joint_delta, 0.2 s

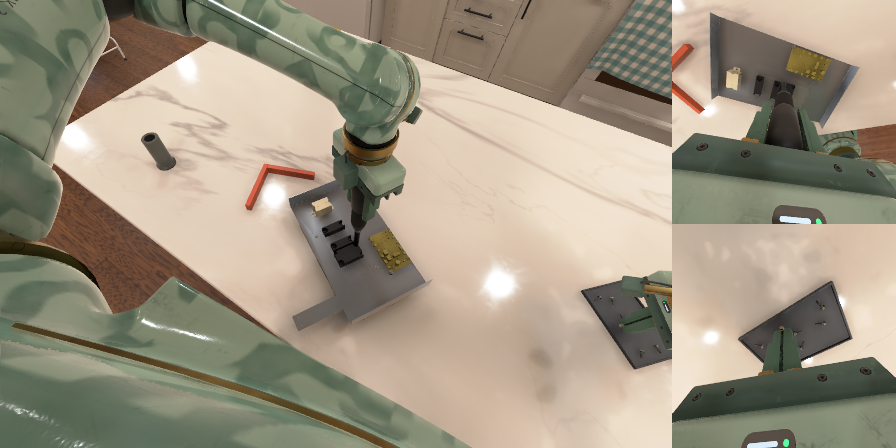R joints 39 40 -35 80 79 -107 121, 504 -372 30, 4 -6 -100, 92 38 2, 2. L joints 106 35 -112 116 114 -86 73, 409 136 188, -1 1 -100, -52 -85 0, 34. Torso joints 337. Base. Head 28 58. Camera 128 33 599, 47 25 -85, 47 -88 0

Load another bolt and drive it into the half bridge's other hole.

R474521532568549511557498 L530483514496547480491490 E500500
